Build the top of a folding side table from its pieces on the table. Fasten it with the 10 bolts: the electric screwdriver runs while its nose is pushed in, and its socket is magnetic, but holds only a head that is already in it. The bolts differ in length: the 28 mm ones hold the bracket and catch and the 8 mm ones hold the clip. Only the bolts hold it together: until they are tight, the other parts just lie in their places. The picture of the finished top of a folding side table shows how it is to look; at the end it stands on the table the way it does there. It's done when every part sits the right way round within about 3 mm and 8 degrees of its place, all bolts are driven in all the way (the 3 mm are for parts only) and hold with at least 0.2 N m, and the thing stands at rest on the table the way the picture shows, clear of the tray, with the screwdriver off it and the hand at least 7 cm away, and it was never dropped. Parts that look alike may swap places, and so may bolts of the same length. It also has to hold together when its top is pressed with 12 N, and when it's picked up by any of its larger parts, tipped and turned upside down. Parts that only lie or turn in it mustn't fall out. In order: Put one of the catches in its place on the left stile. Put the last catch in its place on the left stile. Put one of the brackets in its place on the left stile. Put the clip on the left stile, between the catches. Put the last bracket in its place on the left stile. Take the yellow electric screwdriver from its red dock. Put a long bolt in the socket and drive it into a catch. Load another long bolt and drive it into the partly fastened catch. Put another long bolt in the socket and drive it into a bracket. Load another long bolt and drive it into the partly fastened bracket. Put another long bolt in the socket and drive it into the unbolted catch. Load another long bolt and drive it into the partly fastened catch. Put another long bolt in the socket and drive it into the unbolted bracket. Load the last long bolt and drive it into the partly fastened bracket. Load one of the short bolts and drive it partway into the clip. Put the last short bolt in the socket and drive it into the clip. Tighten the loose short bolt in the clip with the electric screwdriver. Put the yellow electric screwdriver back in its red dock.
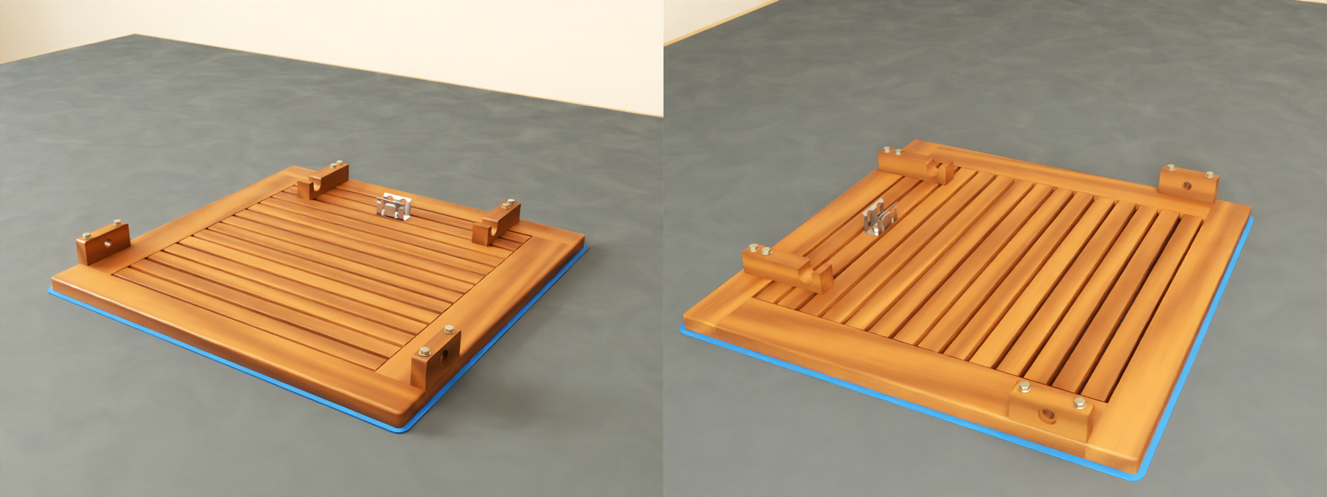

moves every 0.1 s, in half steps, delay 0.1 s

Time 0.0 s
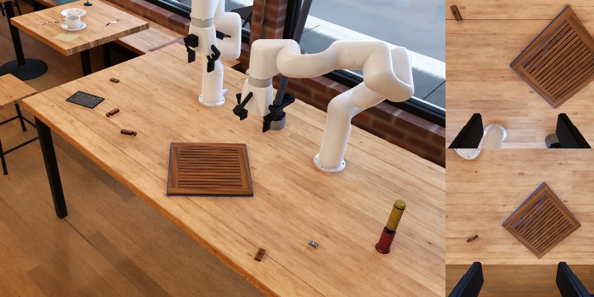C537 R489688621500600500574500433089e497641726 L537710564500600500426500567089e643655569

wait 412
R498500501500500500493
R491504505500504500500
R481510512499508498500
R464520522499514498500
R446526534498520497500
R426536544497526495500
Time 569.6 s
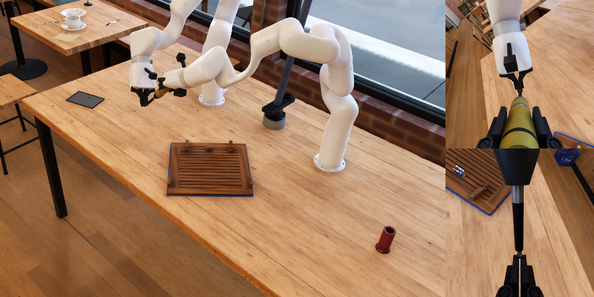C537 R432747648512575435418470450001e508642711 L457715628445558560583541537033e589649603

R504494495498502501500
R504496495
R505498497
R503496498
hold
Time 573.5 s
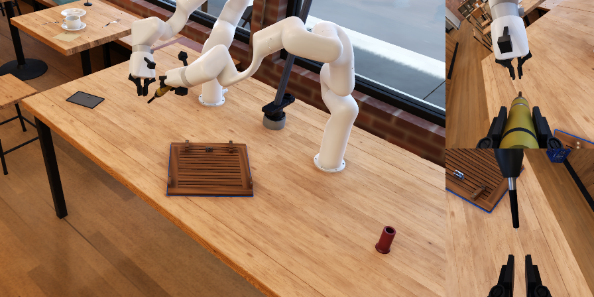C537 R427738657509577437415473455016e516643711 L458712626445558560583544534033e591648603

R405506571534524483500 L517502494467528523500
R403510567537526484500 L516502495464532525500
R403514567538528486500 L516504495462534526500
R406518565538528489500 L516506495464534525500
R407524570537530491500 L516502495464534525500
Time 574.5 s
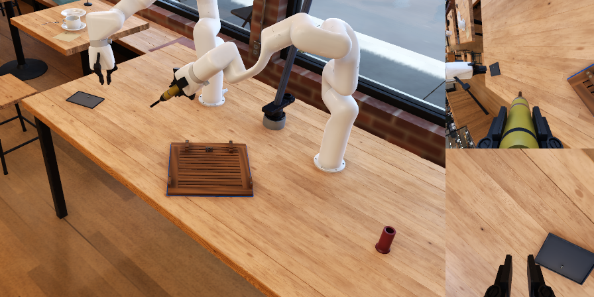C537 R381749692509599489400509500020e474646720 L467715623449571549552571452033e598645605

R409548559537530503500 L517504497463538520500
R414548555535530504500 L518504496466540521500
R431548552529526505500 L520506497468538520500
R447552544524520504500 L517502494467540518500
R467558534517512504500 L518502496466540517500
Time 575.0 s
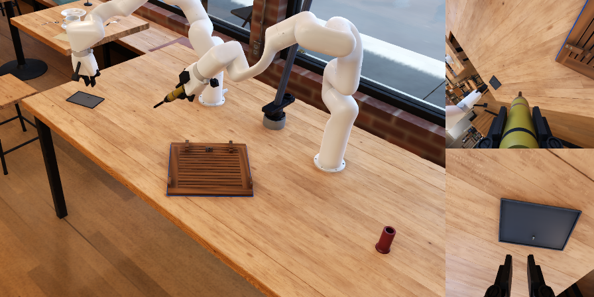C537 R360761707508598516404503527020e453658721 L472716622452576543517556419033e601644606

R483560522509506504500 L517504494467540518500
R495550510 L516500495467542518500
R499532506 L517504497467542516500
R501516502 L516504495469542514500
L516502495469542514500
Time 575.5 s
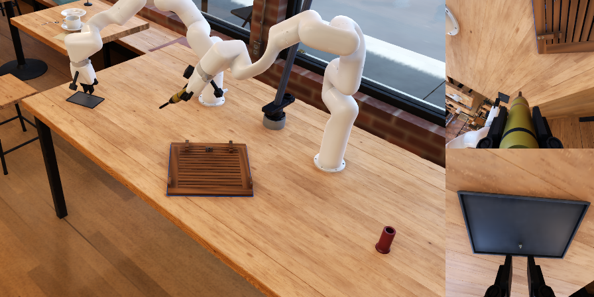C537 R357773712507598521405500531020e446664720 L476718621455582536477528407033e604643606

L517502494469542514500
L518504496468544513500
L517504494468546513500
L516500495470546512500
L516502495470546512500
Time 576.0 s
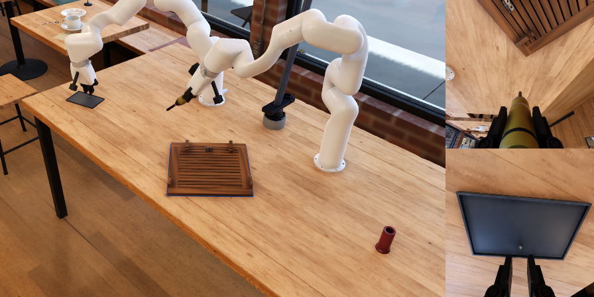C537 R357773712507598521405500531020e446665720 L480719620458586529439498420033e607642607

L517504497470544509500
L517502494470546509500
L517500497470546509500
L517504494472548508500
L518506496471548506500
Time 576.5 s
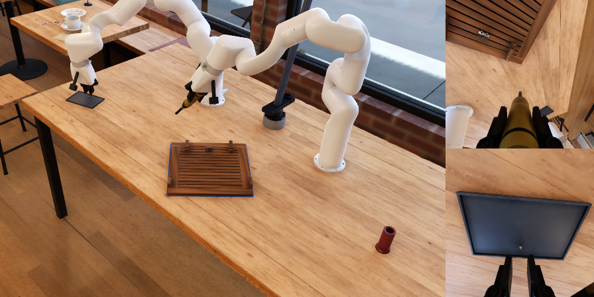C537 R357773712507598521405500531020e446665720 L485720618462590521414474456033e610642608

L517502494473546505500
L518500498473546505500
L517502497474548504500
L517504497474548504500
L517504494473550502500
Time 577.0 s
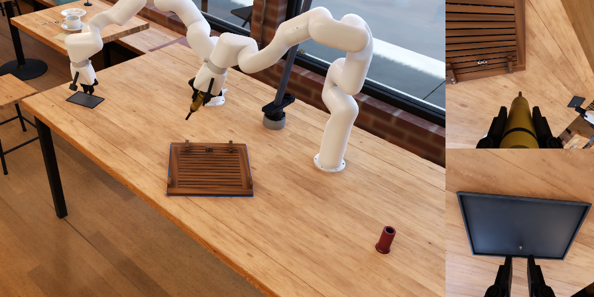C537 R357773712507598521405500531020e446665720 L489721617466593514406465504033e613641609

L518504496473550502500
L517502494475550501500
L517504494477550500500
L517504494476550499500
L518504496476548499500
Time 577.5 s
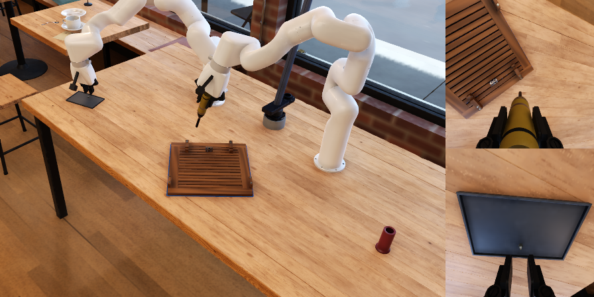C537 R357773712507598521405500531020e446665720 L494723616470595507420471552033e615641609

L518502496476550499500
L517500494477550498500
L517502494476550496500
L516502495478550495500
L515504498478548495500
